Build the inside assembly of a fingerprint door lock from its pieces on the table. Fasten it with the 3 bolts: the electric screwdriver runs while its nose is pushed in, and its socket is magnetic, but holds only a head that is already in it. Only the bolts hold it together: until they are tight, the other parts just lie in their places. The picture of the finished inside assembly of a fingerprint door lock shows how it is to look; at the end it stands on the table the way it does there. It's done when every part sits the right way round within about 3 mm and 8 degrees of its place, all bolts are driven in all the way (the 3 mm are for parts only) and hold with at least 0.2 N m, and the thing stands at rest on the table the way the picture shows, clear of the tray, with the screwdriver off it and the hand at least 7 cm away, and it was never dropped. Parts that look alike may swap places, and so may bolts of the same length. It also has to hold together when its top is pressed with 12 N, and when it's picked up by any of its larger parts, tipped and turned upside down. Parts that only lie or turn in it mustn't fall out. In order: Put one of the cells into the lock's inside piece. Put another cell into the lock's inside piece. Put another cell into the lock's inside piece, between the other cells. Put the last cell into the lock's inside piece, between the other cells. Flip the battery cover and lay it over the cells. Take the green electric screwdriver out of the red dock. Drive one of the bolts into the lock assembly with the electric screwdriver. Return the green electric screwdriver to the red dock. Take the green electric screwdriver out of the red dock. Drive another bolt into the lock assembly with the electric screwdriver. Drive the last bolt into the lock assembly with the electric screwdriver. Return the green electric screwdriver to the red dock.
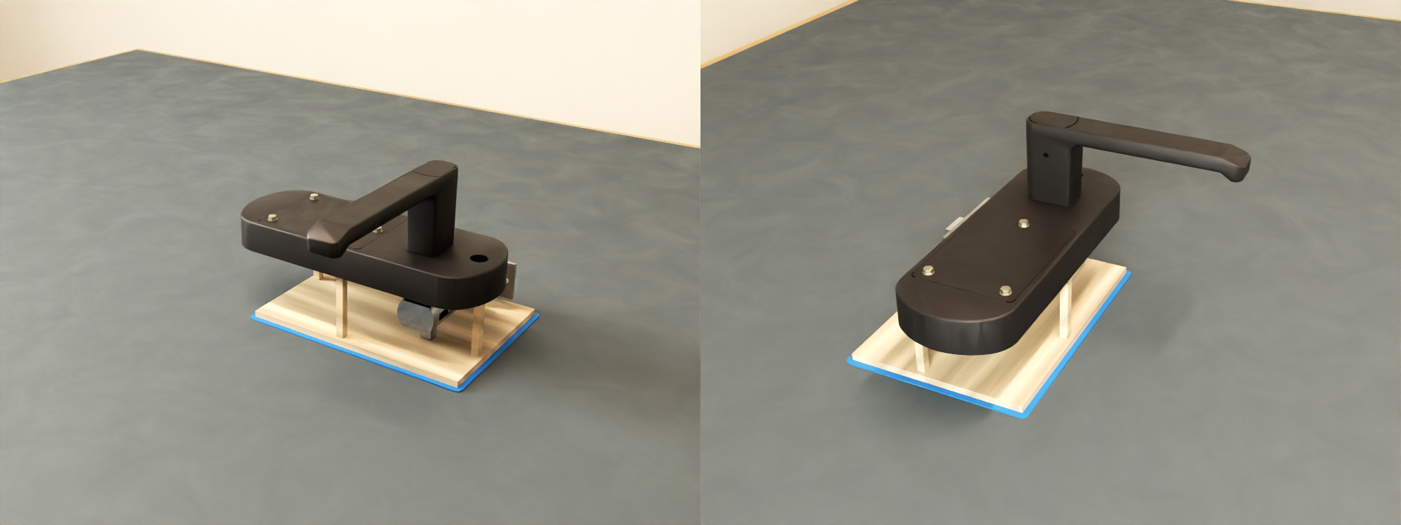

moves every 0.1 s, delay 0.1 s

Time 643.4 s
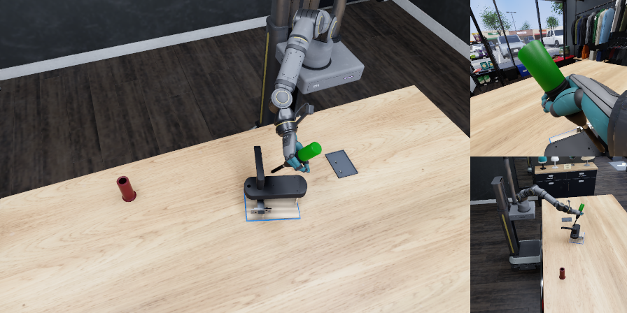C552 R551704400565559452445492417000t514542600i519549603m505534601e561659515

R491510497499505496500
R496509499
R499505500
R500502500500500501500
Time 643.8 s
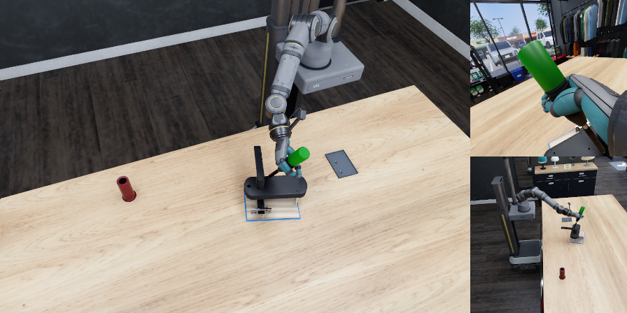C552 R547707398565553445438495422000t514542600i519549603m505534601e558662515

hold
hold
hold
hold
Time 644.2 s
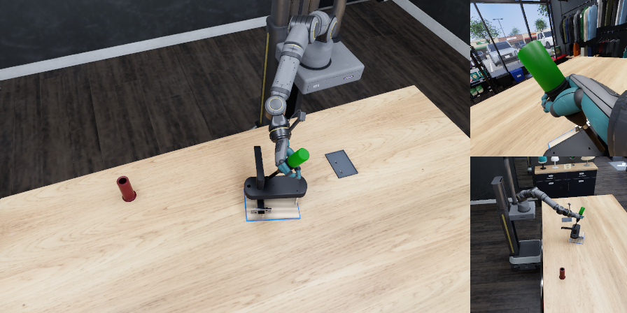C552 R547708398565553445438494422000t514542600i519549603m505534601e558663515

hold
hold
hold
hold
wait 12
